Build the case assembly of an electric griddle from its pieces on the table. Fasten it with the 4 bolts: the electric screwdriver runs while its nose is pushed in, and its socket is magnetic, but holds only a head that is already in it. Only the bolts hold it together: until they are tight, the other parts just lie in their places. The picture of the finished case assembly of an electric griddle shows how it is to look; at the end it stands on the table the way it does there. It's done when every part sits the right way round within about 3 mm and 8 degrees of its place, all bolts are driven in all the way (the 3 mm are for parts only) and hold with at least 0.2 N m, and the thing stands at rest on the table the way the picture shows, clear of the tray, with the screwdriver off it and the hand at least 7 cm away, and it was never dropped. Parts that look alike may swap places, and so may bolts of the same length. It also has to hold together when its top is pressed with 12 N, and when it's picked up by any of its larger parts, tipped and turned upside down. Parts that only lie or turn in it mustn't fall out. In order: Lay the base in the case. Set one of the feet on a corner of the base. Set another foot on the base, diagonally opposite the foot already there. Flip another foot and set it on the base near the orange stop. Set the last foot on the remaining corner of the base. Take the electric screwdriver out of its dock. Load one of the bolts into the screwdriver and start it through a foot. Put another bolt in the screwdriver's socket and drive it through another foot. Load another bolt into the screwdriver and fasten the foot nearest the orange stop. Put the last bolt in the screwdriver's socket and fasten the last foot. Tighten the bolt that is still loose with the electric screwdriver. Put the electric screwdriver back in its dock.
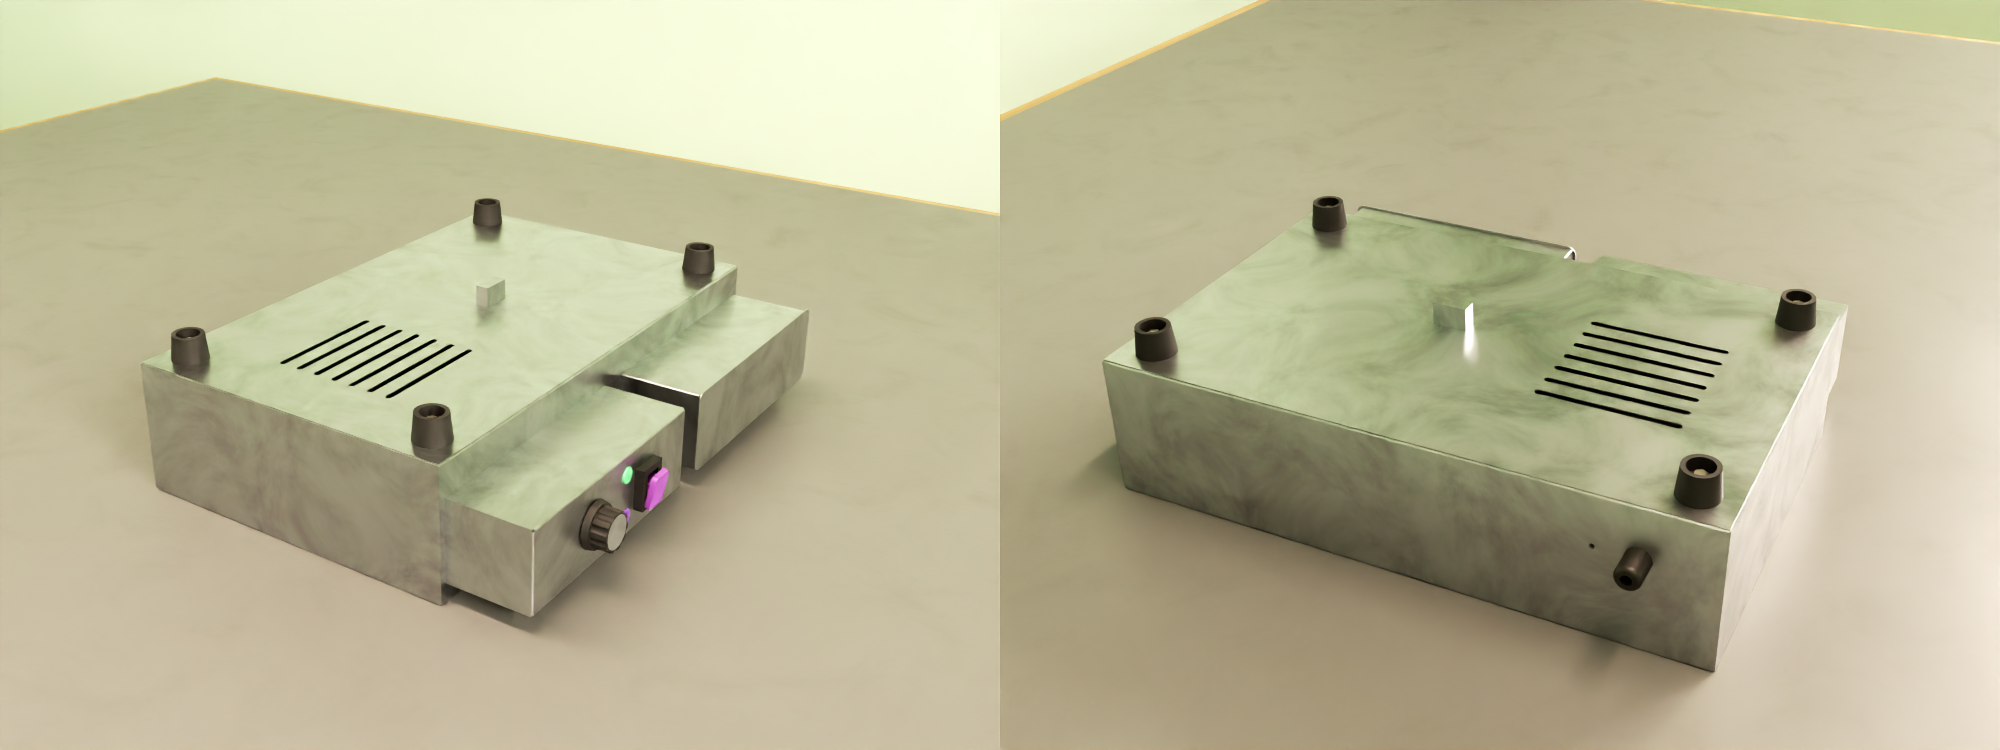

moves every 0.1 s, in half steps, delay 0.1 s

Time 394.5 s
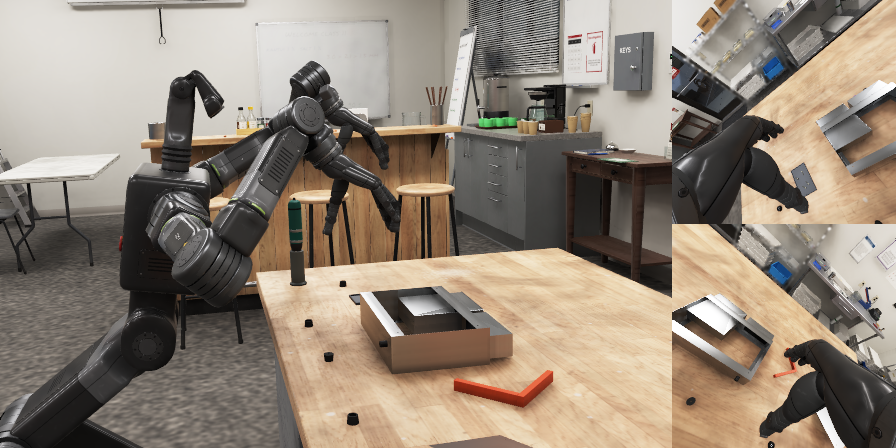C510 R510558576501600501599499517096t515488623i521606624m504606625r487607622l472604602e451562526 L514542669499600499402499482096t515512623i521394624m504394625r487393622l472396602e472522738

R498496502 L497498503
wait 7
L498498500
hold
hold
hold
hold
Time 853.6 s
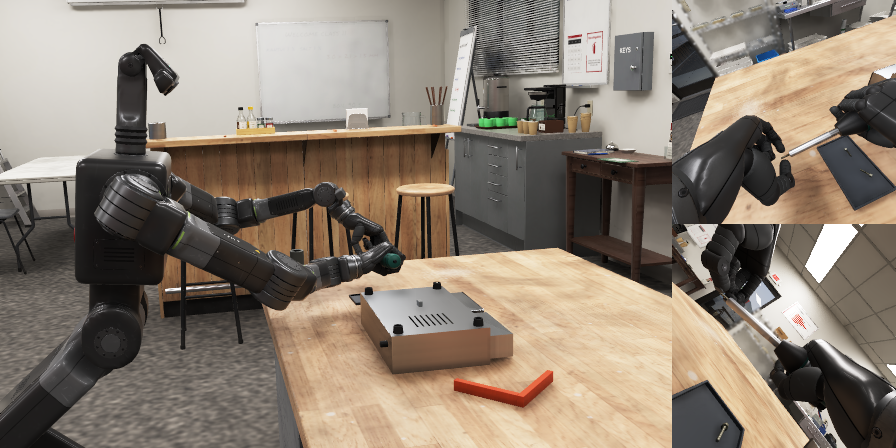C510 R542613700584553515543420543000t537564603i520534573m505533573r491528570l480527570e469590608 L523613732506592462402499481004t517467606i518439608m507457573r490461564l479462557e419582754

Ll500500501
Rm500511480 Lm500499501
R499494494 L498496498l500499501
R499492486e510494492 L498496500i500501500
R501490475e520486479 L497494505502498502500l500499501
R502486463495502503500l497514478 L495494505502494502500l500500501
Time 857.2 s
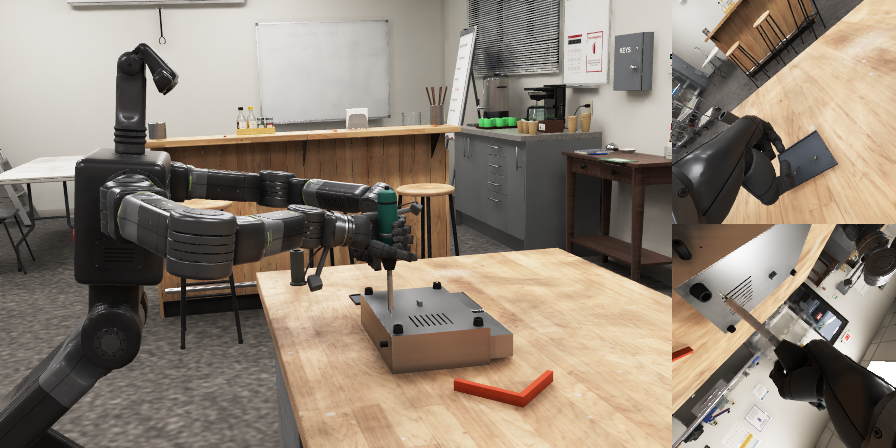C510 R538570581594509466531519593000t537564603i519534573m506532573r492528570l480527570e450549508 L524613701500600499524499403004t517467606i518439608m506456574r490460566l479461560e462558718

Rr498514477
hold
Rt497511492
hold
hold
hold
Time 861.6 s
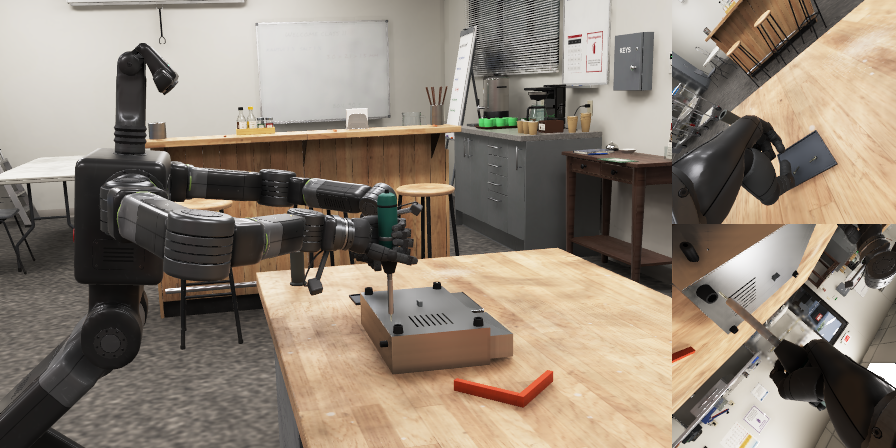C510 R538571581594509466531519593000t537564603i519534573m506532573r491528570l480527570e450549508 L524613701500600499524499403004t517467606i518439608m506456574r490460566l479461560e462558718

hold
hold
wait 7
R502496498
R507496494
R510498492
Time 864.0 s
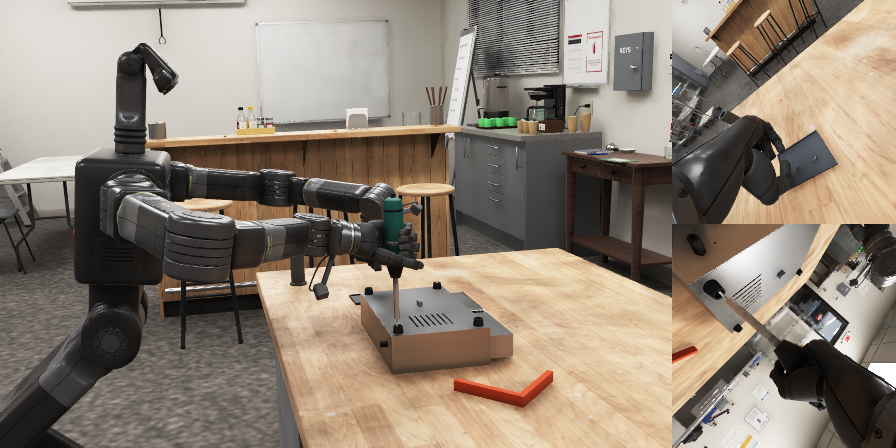C510 R541573579594509466532519593000t537564603i519534573m506533573r491528570l480527570e450549508 L524613701500600499524499403004t517467606i518439608m506456574r490460566l479461560e462558718

R497500503
R498502502
R498502502
R496500501
R496500501
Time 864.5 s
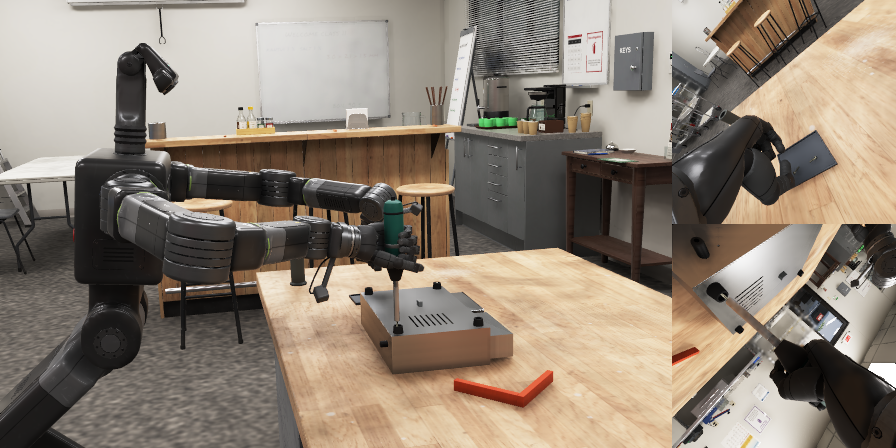C510 R541574579594509466531519593000t537564603i519534573m506533573r491528570l480527570e450550508 L524613701500600499524499403004t517467606i518439608m506456574r490460566l479461560e462558718

R496500501
R498496502
hold
Rm499512481
hold
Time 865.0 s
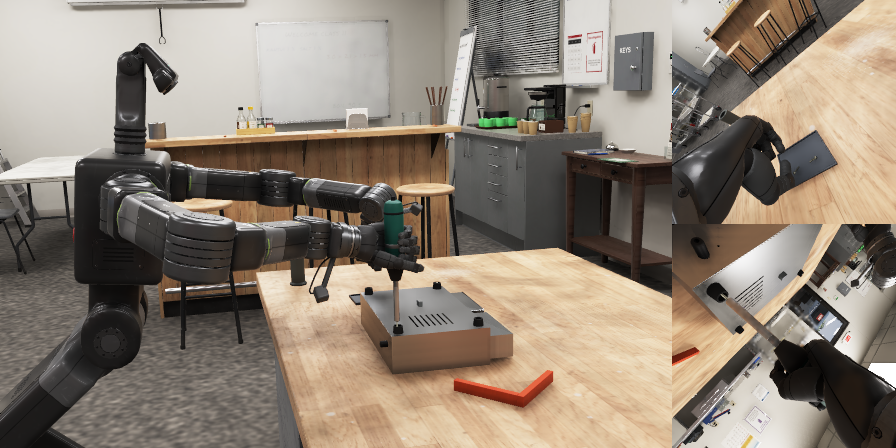C510 R541574579594510466531519593000t537564603i519534573m505533573r491528570l480527570e450550508 L524613701500600499524499403004t517467606i518439608m506456574r490460566l479461560e462558718

hold
hold
R496496501
hold
hold
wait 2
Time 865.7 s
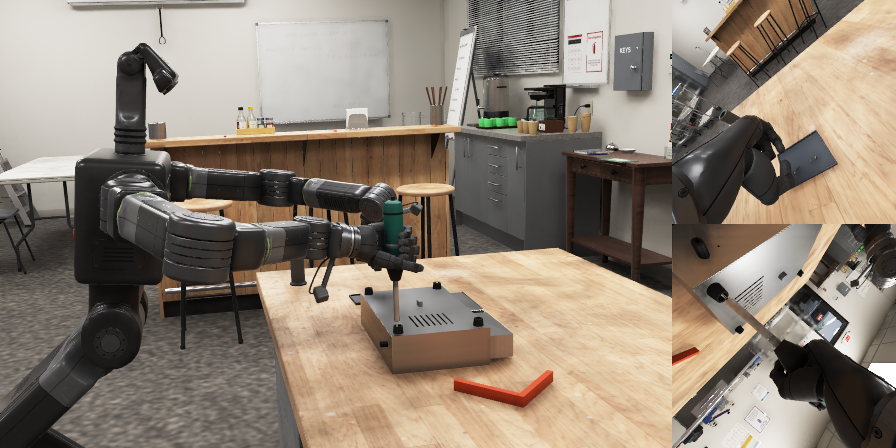C510 R541574579594510466532519593000t537564603i519534573m505533573r491528570l480527570e450550508 L524613701500600499524499403004t517467606i518439608m506456574r490460566l479461560e462558718

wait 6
R497494503
R498492500
Rm500512480
R500492498
hold
R498496500
R498500502
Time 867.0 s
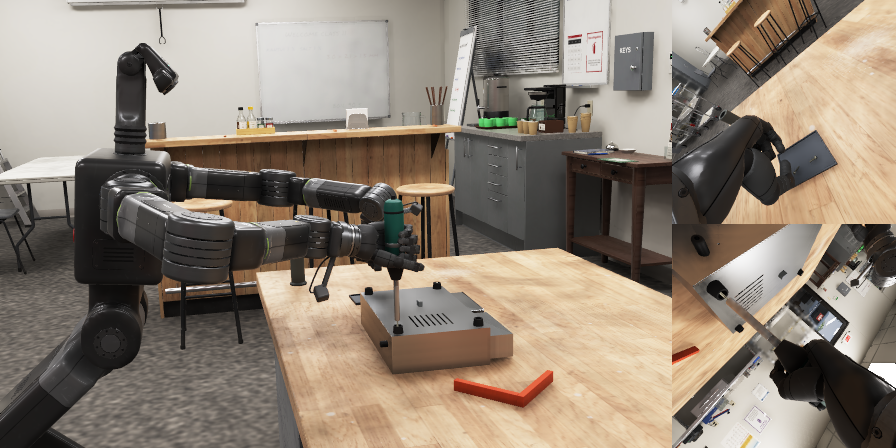C510 R541573578594509466531519593000t537564603i519534573m506533573r491528570l480527570e450550508 L524613701500600499524499403004t517467606i518439608m506456574r490460566l479461560e462558718

R498502502
hold
hold
hold
hold
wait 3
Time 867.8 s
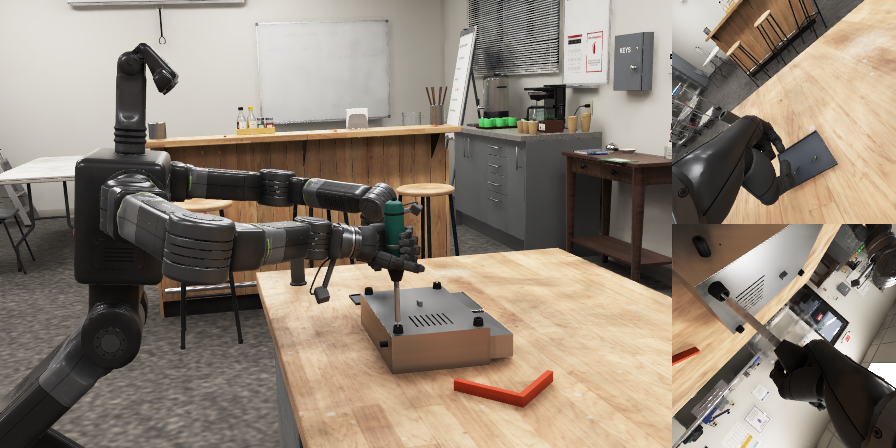C510 R541574578594509466532519593000t537564603i519534573m506533573r491528570l480527570e450550508 L524613701500600499524499403004t517467606i518439608m506456574r490460566l479461560e462558718

Rl497513478
hold
hold
R496498501
hold
hold
R498496502
Rl498514478
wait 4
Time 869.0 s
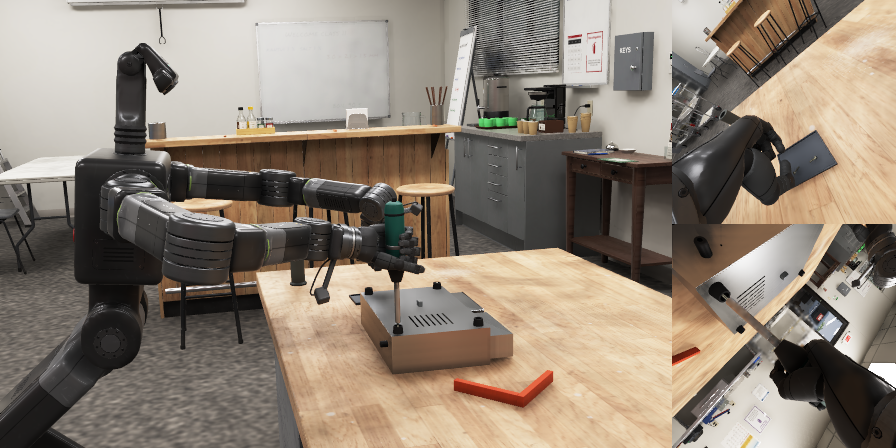C510 R541574578594509466531519593000t537564603i519534573m506533573r492528570l480527570e450550508 L524613701500600499524499403004t517467606i518439608m506456574r490460566l479461560e462558718

hold
hold
Rl497513478
hold
hold
Rm500512481
hold
hold
Rr499514478
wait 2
R497498503
R497500503l498514478
Rr498514478
R498500502
Rm499512481
R497500503
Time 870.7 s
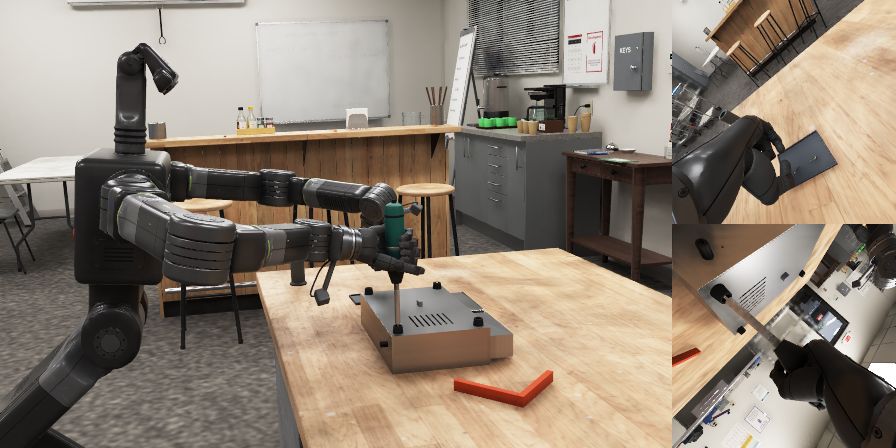C510 R541575579594509466531519593000t537564603i519534573m506533573r491528570l480527570e450551508 L524613701500600499524499403004t517467606i518439608m506456574r490460566l479461560e462558718

R496498501
R496498501l497513478
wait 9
R497494503l498514478
R497492503
hold
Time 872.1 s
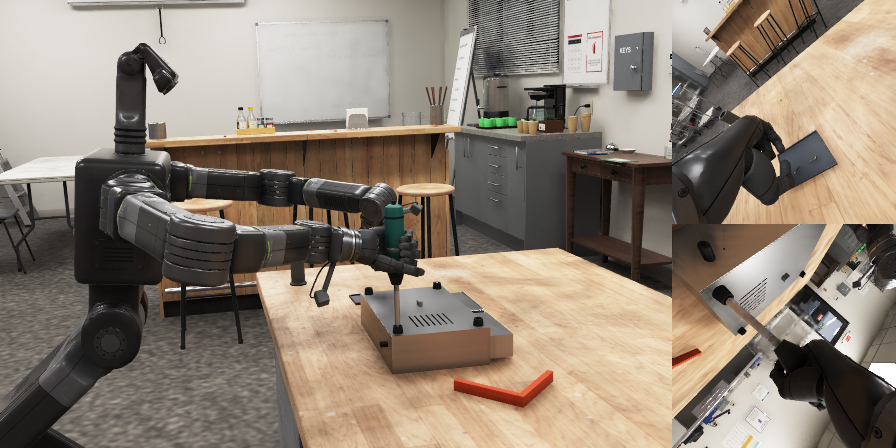C510 R541576579594510466532519593000t537564603i519534573m505533573r491528570l480527570e450551508 L524613701500600499524499403004t517467606i518439608m506456574r490460566l479461560e462558718

R498494502
R498498502
hold
R498500502
R498500502m500512480
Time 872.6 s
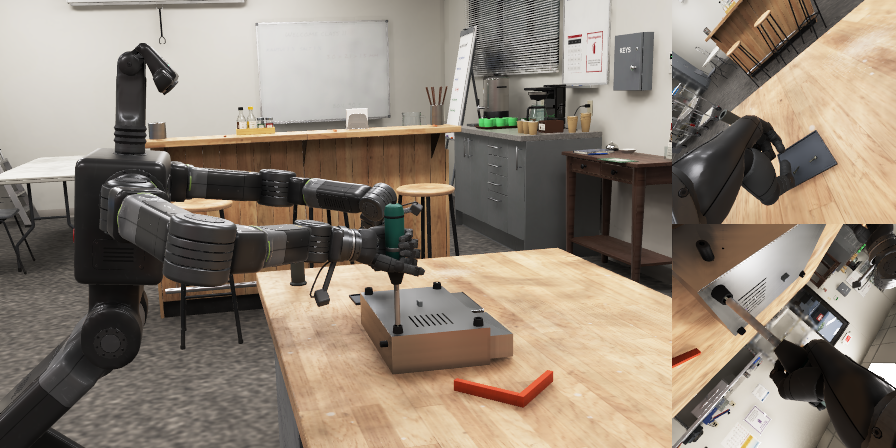C510 R541575579594509466531519593000t537564603i519534573m505533573r491528570l480527570e450551508 L524613701500600499524499403004t517467606i518439608m506456574r490460566l479461560e462558718

Rl497513478
hold
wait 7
R496496501r498514478l498514478
R496494501
R496492501
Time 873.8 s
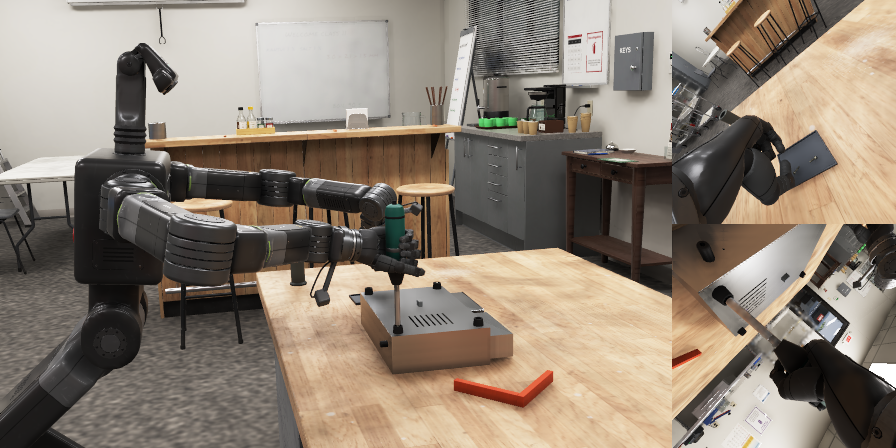C510 R541576579594510466531519593000t537564603i519534573m506533573r491528570l480527570e450551508 L524613701500600499524499403004t517467606i518439608m506456574r490460566l479461560e462558718

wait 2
R498494500
R498498500
hold
R498498502
Rl497513478
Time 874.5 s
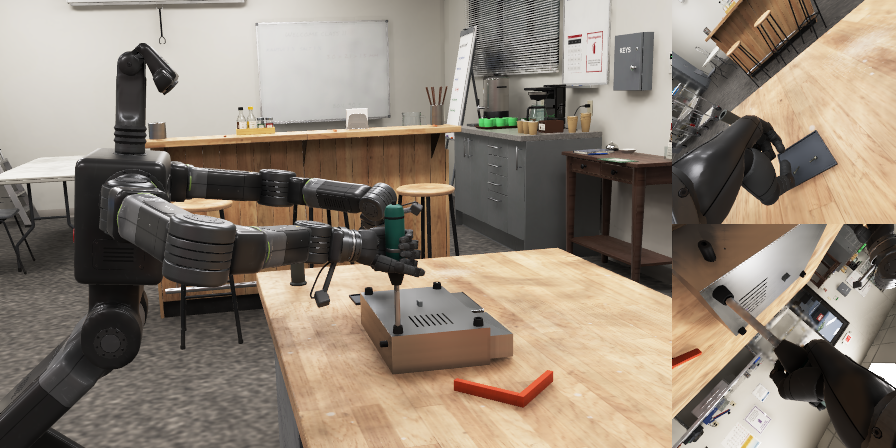C510 R541576578594509466531519593000t537564603i519534573m506533573r491528570l480527570e450551508 L524613701500600499524499403004t517467606i518439608m506456574r490460566l479461560e462558718

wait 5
Rm500512481
hold
hold
R497498503l498514478
hold
hold
hold
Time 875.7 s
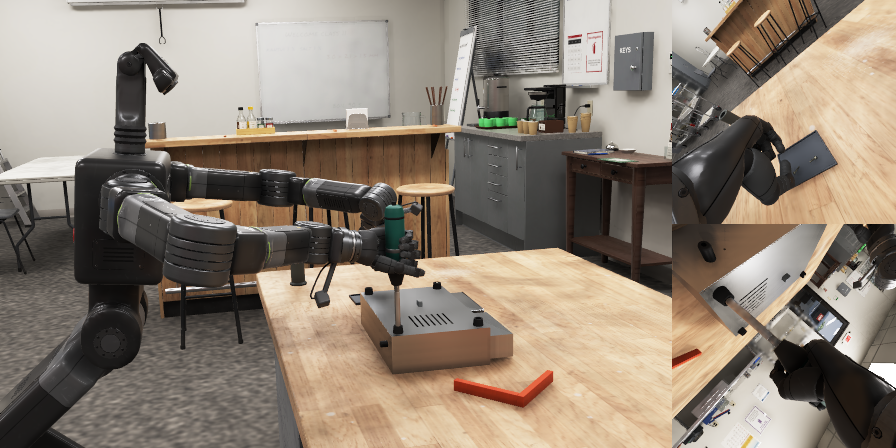C510 R541576579594509466531519593000t537564603i519534573m506533573r491528570l480527570e450551508 L524613701500600499524499403004t517467606i518439608m506456574r490460566l479461560e462558718

hold
hold
hold
Rl497513478
hold
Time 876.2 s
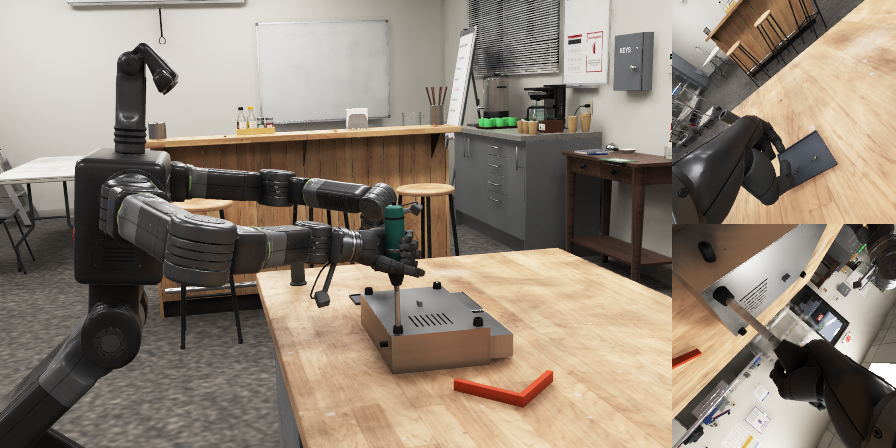C510 R541576579594510466531519593000t537564603i519534573m506533573r491528570l480527570e450551508 L524613701500600499524499403004t517467606i518439608m506456574r490460566l479461560e462558718

hold
R498500500m499512481
R498502500
R498504500
R500504500
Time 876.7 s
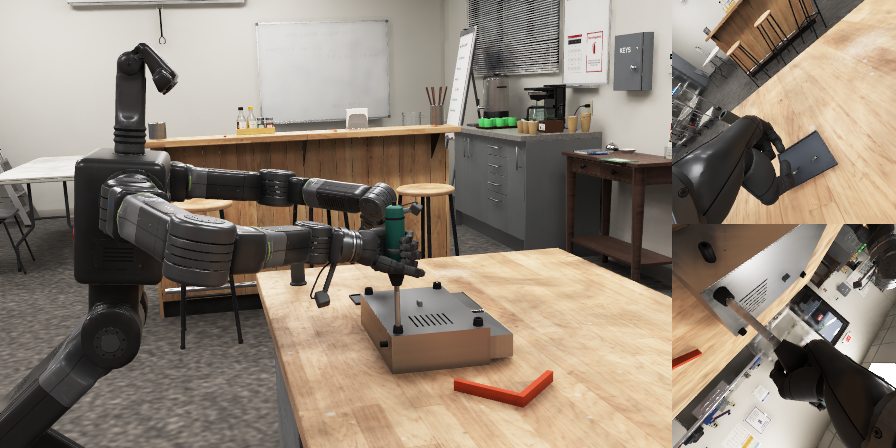C510 R541576579594510466531519593000t537564603i519534573m505533573r491528570l480527570e450551508 L524613701500600499524499403004t517467606i518439608m506456574r490460566l479461560e462558718

Rl498514478
R498504502
R498504502
hold
hold
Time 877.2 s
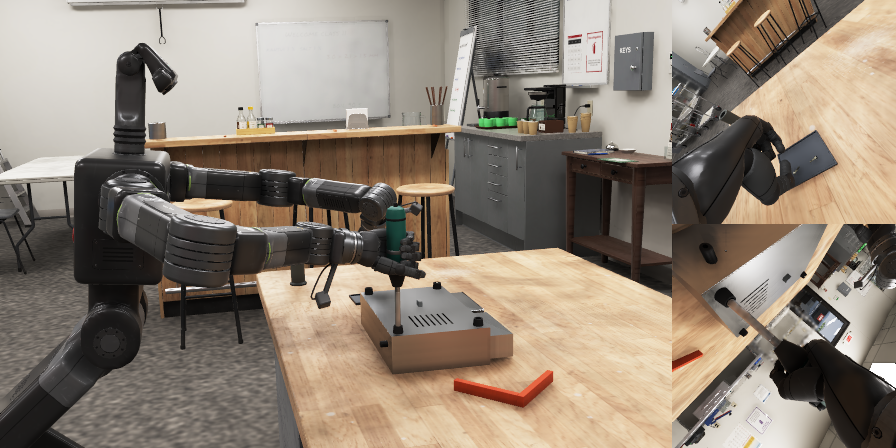C510 R541577578594511466531519593000t537564603i519534573m505533573r491528570l480527570e450551508 L524613701500600499524499403004t517467606i518439608m506456574r490460566l479461560e462558718

hold
hold
R498504500
hold
Rm500512480l497513478
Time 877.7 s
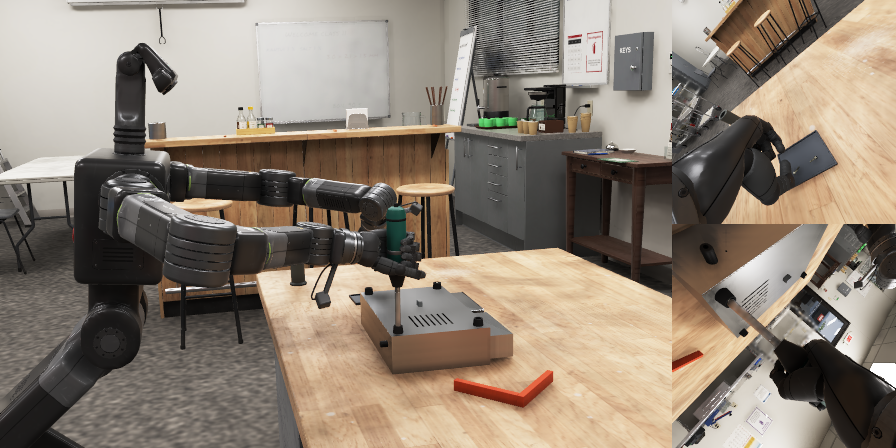C510 R542577578594511467531519593000t537564603i519534573m505533573r491528570l480527570e450551508 L524613701500600499524499403004t517467606i518439608m506456574r490460566l479461560e462558718

hold
hold
R497504503
hold
Rl498514478
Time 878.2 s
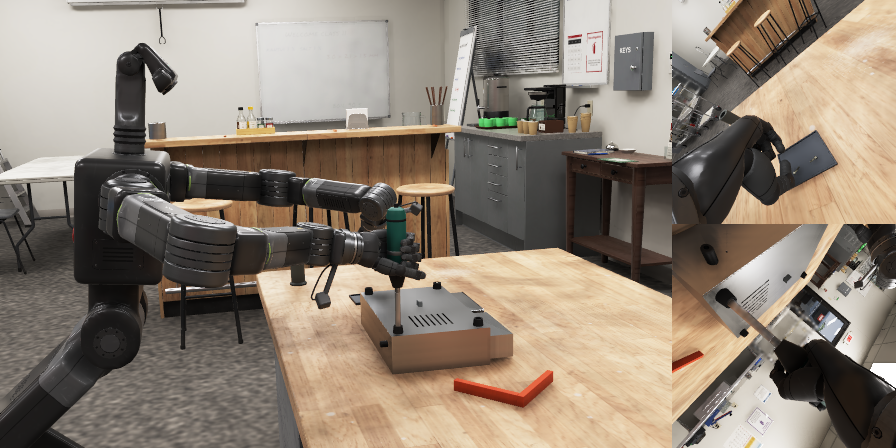C510 R542577578594511466531519593000t537564603i519534573m505532573r491528570l480527570e450551508 L524613701500600499524499403004t517467606i518439608m506456574r490460566l479461560e462558718

Rr499514478
hold
hold
hold
Re486568501
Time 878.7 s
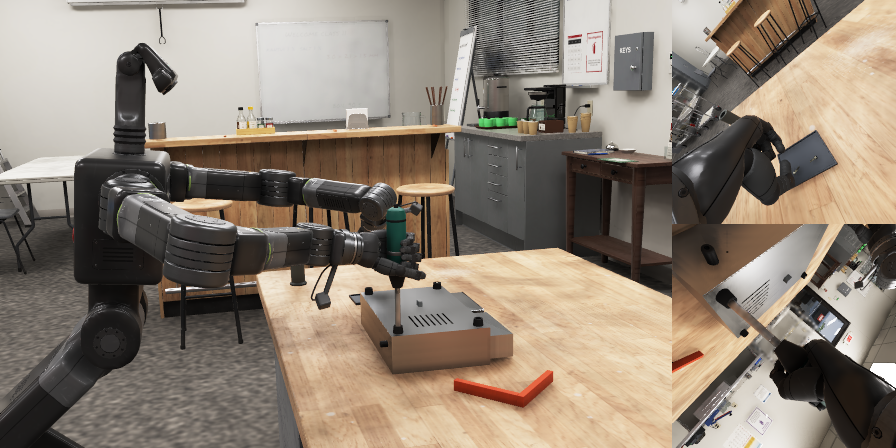C510 R542577578594511466531519593000t537564603i519534573m505532573r492528570l480527570e451551508 L524613701500600499524499403004t517467606i518439608m506456574r490460566l479461560e462558718

hold
R498504498
R498504500r498514478
Rm500512481
hold
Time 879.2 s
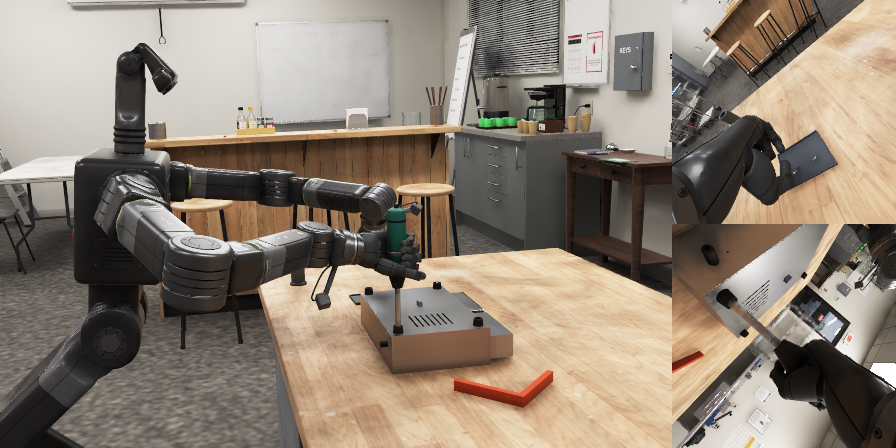C510 R542578578594511466531519593000t537564603i519534573m506533573r491528570l480527570e449559508 L524613701500600499524499403004t517467606i518439608m506456574r490460566l479461560e462558718

hold
hold
R496504501l497513478
hold
hold
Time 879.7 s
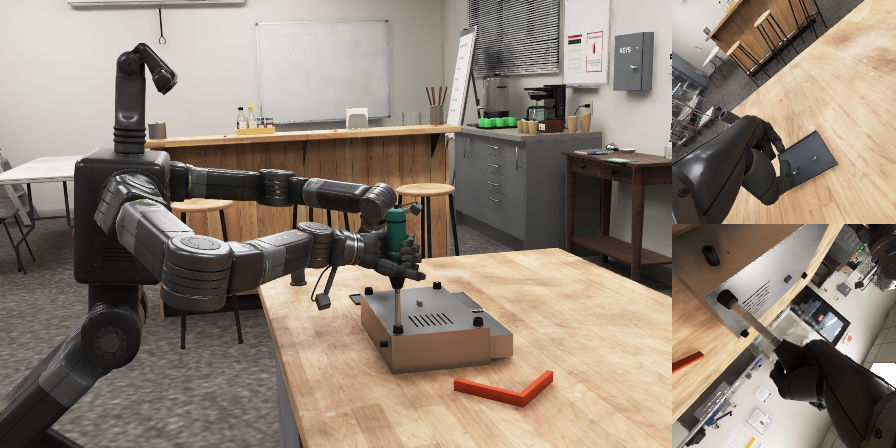C510 R542578578594511466531518593000t537564603i519534573m506533573r491528570l480527570e449559508 L524613701500600499524499403004t517467606i518439608m506456574r490460566l479461560e462558718

R498504502
hold
hold
Rl498514478
R497504503
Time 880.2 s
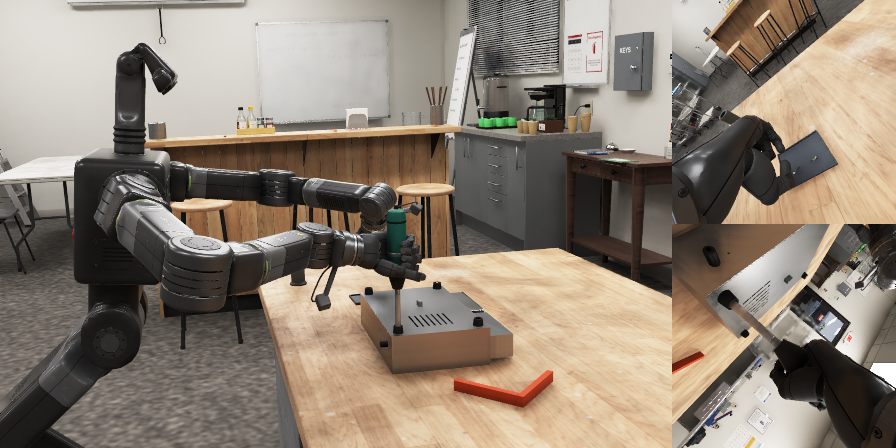C510 R542578578594511466531518593000t537564603i519534573m506533573r491528570l480527570e449560508 L524613701500600499524499403004t517467606i518439608m506456574r490460566l479461560e462558718

hold
hold
hold
R498504502
hold
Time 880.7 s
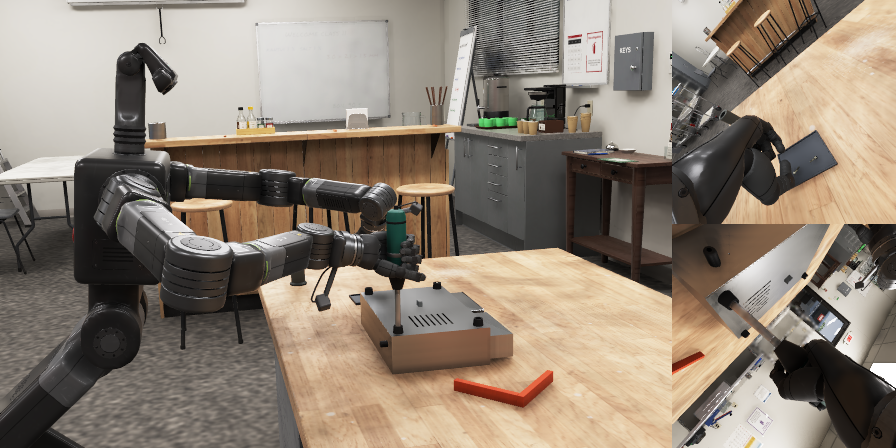C510 R542578578594511466531518593000t537564603i519534573m506533573r491528570l480527570e449560508 L524613701500600499524499403004t517467606i518439608m506456574r490460566l479461560e462558718

hold
R497504503
hold
hold
hold
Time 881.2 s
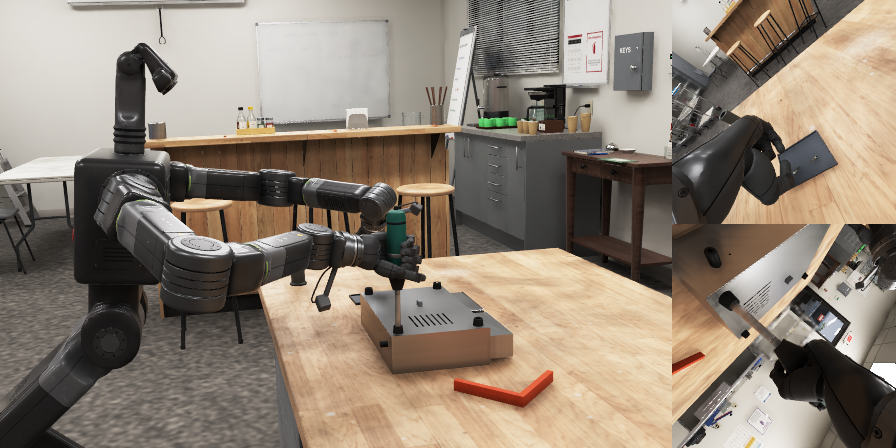C510 R542578578594511466531519593000t537564603i519534573m506533573r491528570l480527570e449560508 L524613701500600499524499403004t517467606i518439608m506456574r490460566l479461560e462558718

R498504502l497513478
hold
hold
R498504500
hold
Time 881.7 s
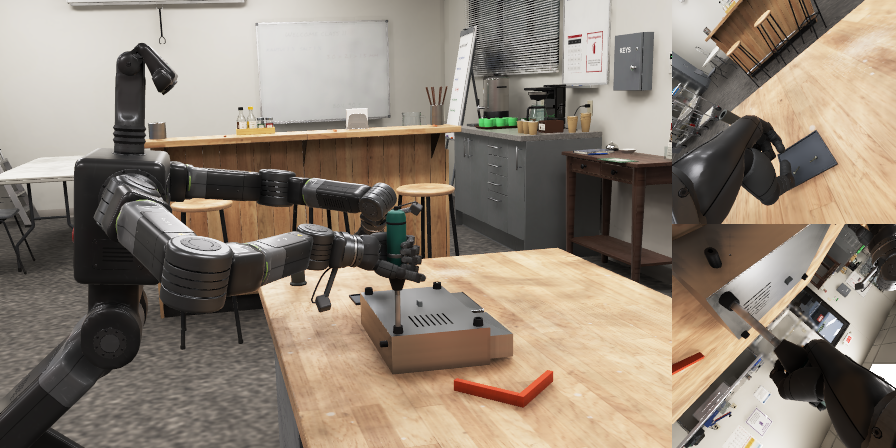C510 R542579579594511467530519593000t537564603i519534573m506533573r491528570l480527570e448560508 L524613701500600499524499403004t517467606i518439608m506456574r490460566l479461560e462558718

Rl498514478
hold
hold
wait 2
R497504503
hold
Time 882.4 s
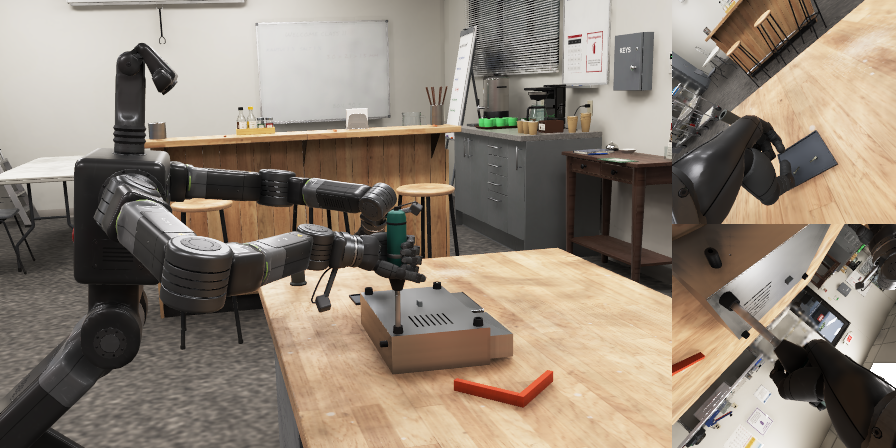C510 R542579578594511467531518593000t537564603i519534573m506533573r491528570l480527570e449560508 L524613701500600499524499403004t517467606i518439608m506456574r490460566l479461560e462558718

hold
hold
hold
hold
hold
Rl497513478e477598515
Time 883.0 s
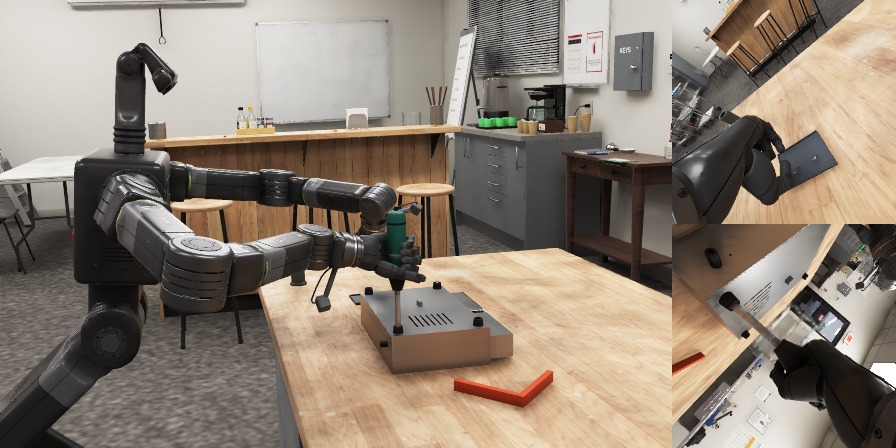C510 R542579578594511466531518593000t537564603i519534573m506533573r491528570l480527570e449560508 L524613701500600499524499403004t517467606i518439608m506456574r490460566l479461560e462558718

hold
R497506497
R495502497
R496496501
R495496503
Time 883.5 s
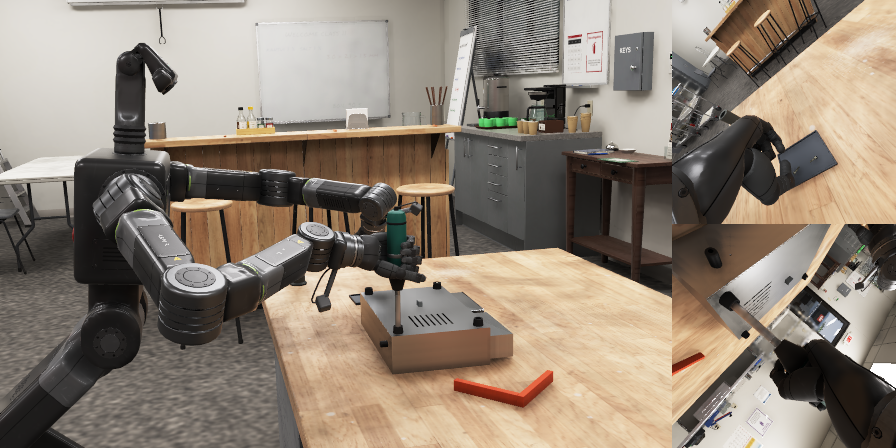C510 R542578578594511467531519593000t537564603i519534573m506533573r491528570l479527569e446571510 L524613701500600499524499403004t517467606i518439608m506456574r490460566l479461560e462558718

R495494503i503510479l498514478
R495492503
R495490503
R495490503i502510479
R497486503
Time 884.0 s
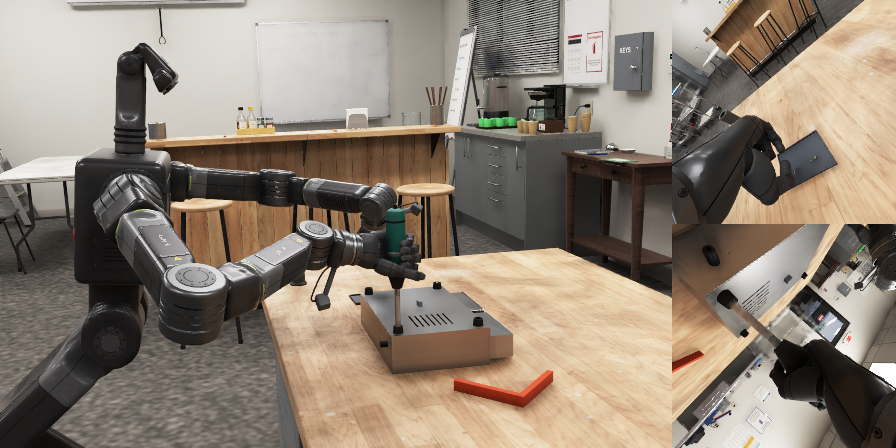C510 R541578579594510466531519593000t537564602i520534573m506533573r491528570l480527570e446571510 L524613701500600499524499403004t517467606i518439608m506456574r490460566l479461560e462558718

R496480501
R496472501
R496466501
R496466499
R496470499
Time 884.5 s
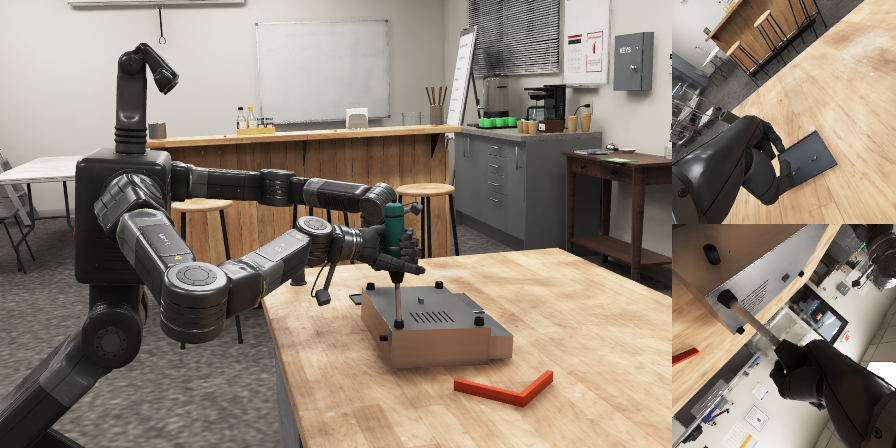C510 R541573579594508466532518593000t537564602i520534573m506533573r491528570l480527570e447570510 L524613701500600499524499403004t517467606i518439608m506456574r490460566l479461560e462558718

R496484501
Rm499512481
hold
hold
hold
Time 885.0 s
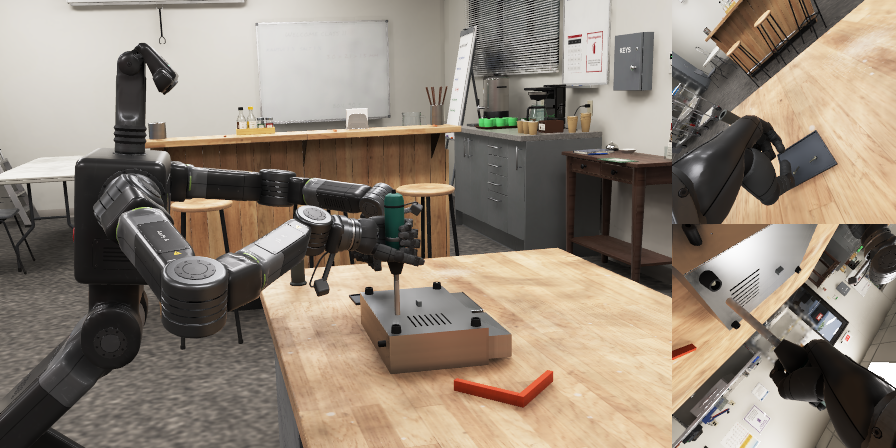C510 R541571578594510466531519593000t537565602i520534573m505533573r491528570l480527569e447569510 L524613701500600499524499403004t517467606i518439608m506456574r490460566l479461560e462558718

hold
Rr499514479
hold
hold
hold
hold
hold
hold
Rr498514479
hold
hold
hold
hold
Ri501510479m500512481l497513479
hold
hold
hold
Ri502510479
hold
hold
hold
Rl498514478
hold
hold
hold
hold
hold
Rr498514478l497513478
hold
hold
hold
hold
hold
hold
hold
hold
hold
hold
Rl498514478
hold
hold
hold
hold
hold
hold
hold
hold
hold
Rt497510493l497513478
hold
hold
hold
hold
Rt497509494
hold
hold
Rt497509495l498514478
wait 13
Ri503510479l497513477
hold
hold
Rt497509494
hold
Ri502510479
hold
hold
Rl498514478
hold
hold
hold
hold
Rr499514479
hold
hold
hold
L498500502500500498500t500498500i500501500
Rt498509495 L498508502501500494500t501498499i501502499m500500499r500500499l500500499
L501518504503498487500t501496498i501505498m500500497r500500497l500500498e496500509
L503530505506496478500t501495497i501506497m500500497l501500497
Rl497513478 L508538507506494470500m500500497r500500497l501499497
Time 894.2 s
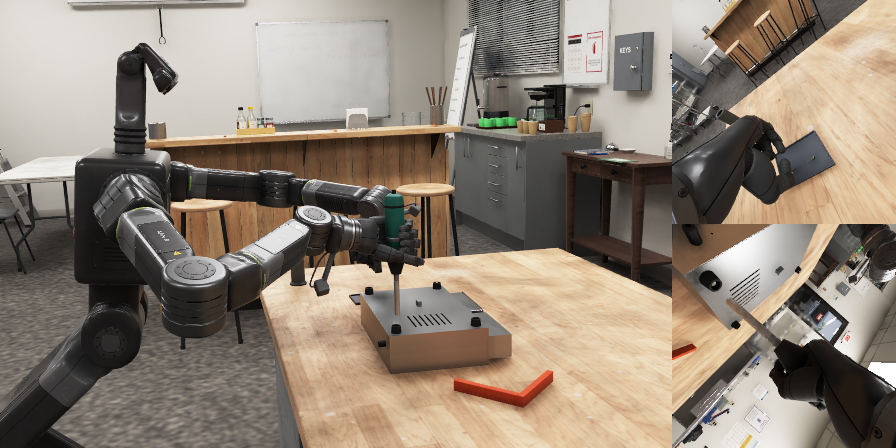C510 R541571578594510466531519593000t537564602i520534573m506533573r492528570l480527569e447569510 L524616701506600500524499403000t518463605i519443606m507456572r490460564l479461558e461559719

Rr498514479 L508546507505494468500t500497499i500503499m500500497r500500497e489524515
Ri501510480 L510544508505496468500t500498500m500500497r500500497l500500498
L508542507504496471500t499503503i499496503m500500503r500500502l500500502
Rt497510494 L505538505503496475500m500499504
L503532503503498483500l500500502
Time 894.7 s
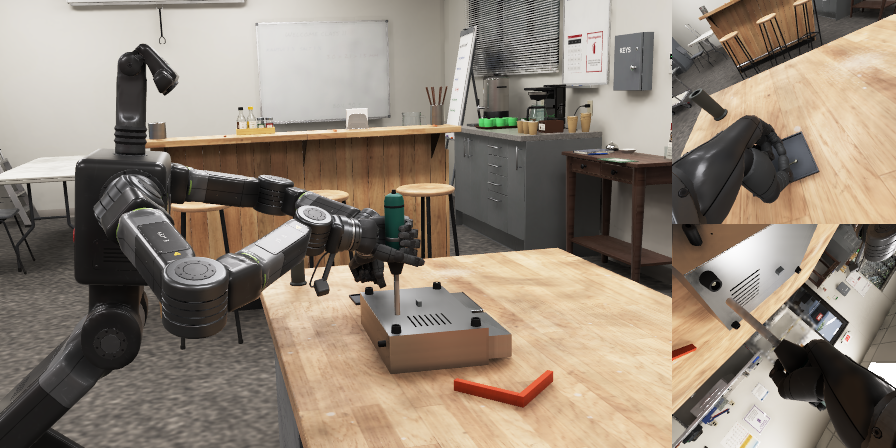C510 R541571578594510466531519593000t537564603i519534573m506533573r491528570l480527569e447569510 L529628703533594506529496404000t518462606i519443607m507456571r490460563l479461557e458565722

L500522502m500500502r500500502l500500502
Rt496510494l498514478 L498514502502500498500r500500502
L497508503
Lm500500501
L498498500
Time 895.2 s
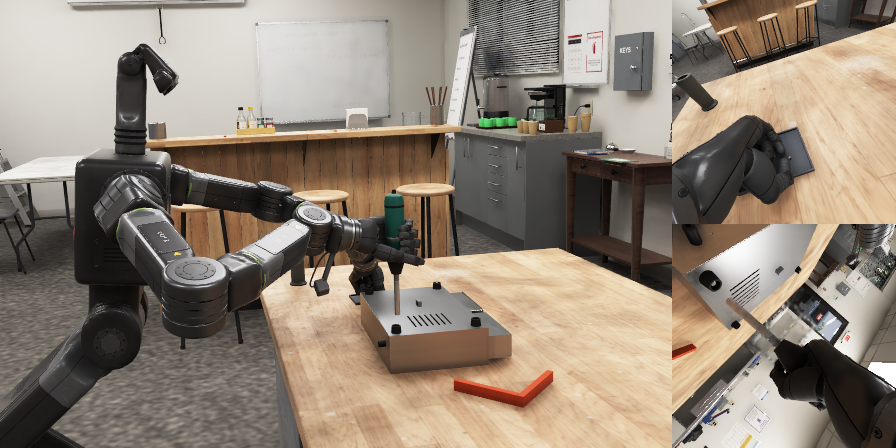C510 R541571578594510466532519593000t536564603i519534573m506533573r491528570l480527569e447569510 L529632703537593508529497404000t517464607i518442608m507456574r490460566l479461559e458568722

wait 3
Ri502510479r498514478
hold
hold
Rl497513478 L498500500
Rt497510493 L496502501
L496504501
L497504503
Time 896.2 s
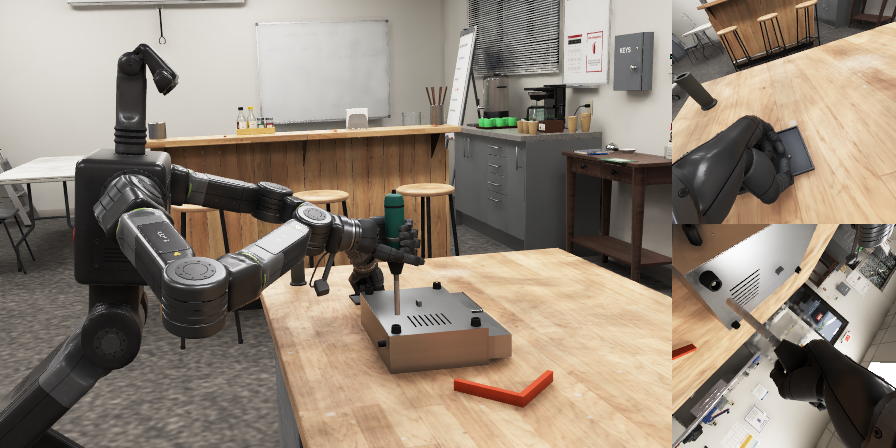C510 R541571578594510466531519593000t536565602i519534573m506533573r491528570l480527569e447569510 L529632703537593508529497404000t517464606i518442608m507456574r490460566l479461559e458568722

L498498500
Rl498514478
hold
L498498502
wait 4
Rt497509495
L496500501
L496502501t500497500i500503500
Ri503510480 Lt500496500i500505500
Lt500496500
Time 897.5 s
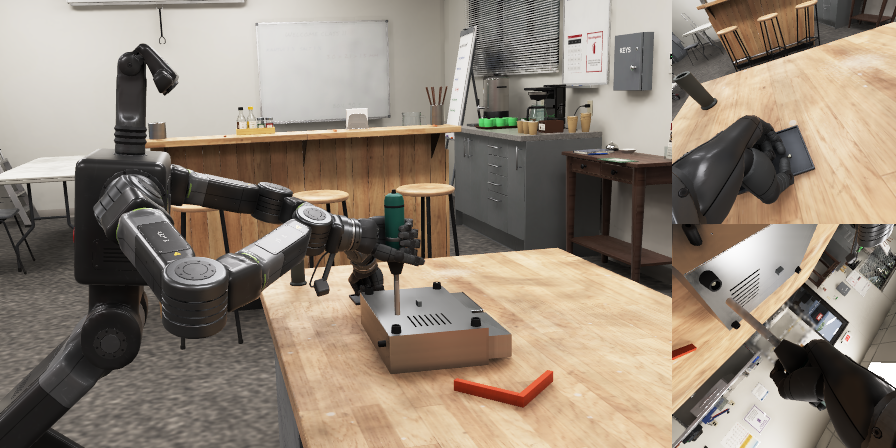C510 R541571578594510466531519593000t537564603i519534573m506533573r491528570l480527569e447569510 L529632703537593508529497404000t517462606i519444608m507456574r490460566l479461559e458568722

L498502500t500497500i501504500
Rt497510494 Lt500499500i500501500
Rl497514479 L498500500t500499499i500502499
L500496502t501497497i501504497m500500497r500500498l500500498
Ri502510480 L500494502t501495497i501505497r500500497
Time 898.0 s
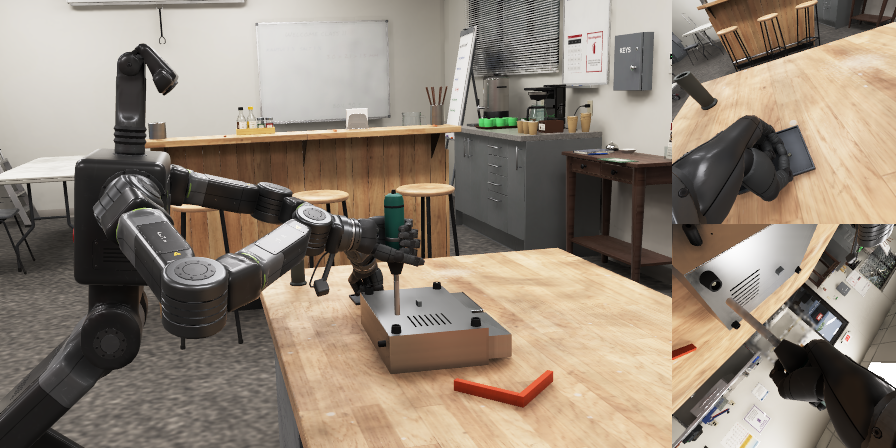C510 R541571578594510466531519593000t537564603i520534573m506533573r491528570l480527570e447569510 L529632703537593508529497404000t518460606i519447608m507456573r490460565l479461559e458568722

L498492502m500500497l501500497
L496492501i501506497m500500497r500500497
Lm500500497r500500497l501499498
Lm500500497r500500497l500500498
Li501505497m500500497r500500497l500500498
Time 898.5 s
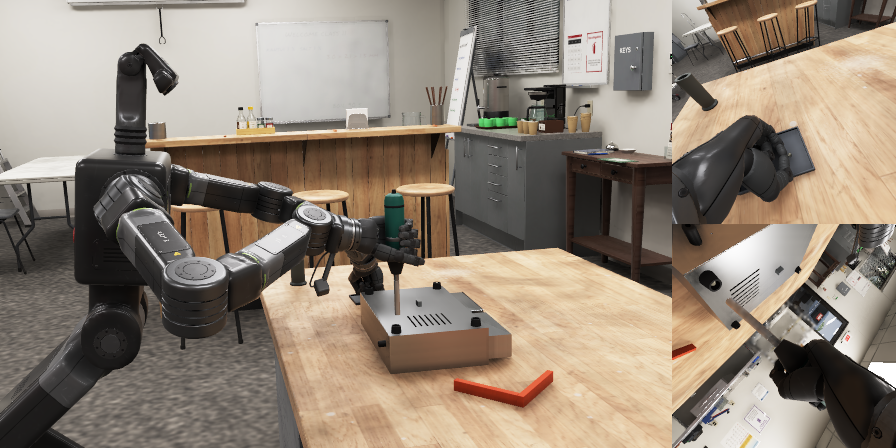C510 R541570578594510466531519593000t537564603i520534573m506533573r491528570l480527570e447569510 L529631703537593508529497404000t518460606i519447608m507456568r490460560l479460555e458568722

Lm500500497l500500498
Rl497513478 Lm500500497r500499498l500499498
Rt497510493 Lt501493496i501507496
L498496500t501487492i502512492r499499499l500499499
L498494500t503483488i504516488m500499499r499499499
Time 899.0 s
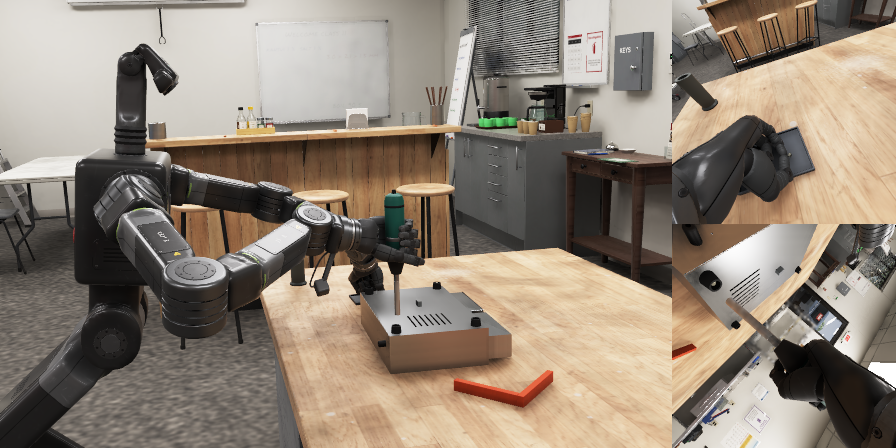C510 R541571578594510466531519593000t537565602i520534573m506533573r491528570l480527570e447569510 L529631703537593508529497404000t518460606i519447608m507456564r491459558l479459552e458568722

Rl498514478 L498492500t503482488l500499499
L498488500i504517488r500499499
L498486500r500499499
L496486501m500500499r500499499
L497490503i504517487
